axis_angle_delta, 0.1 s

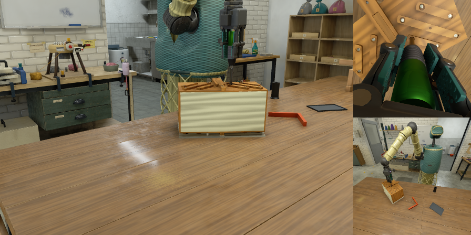R 741 -444 291, -1 3 -100, 99 16 -1, 29. Base. Camera 1552 -1230 387, -79 54 -29, 56 83 -1

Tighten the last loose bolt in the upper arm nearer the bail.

position: 0.0 0.1 -0.4; rotation: 0.66 0.75 -0.02 0.4; gripper: 0.1
base: 0.0 0.0 0.0
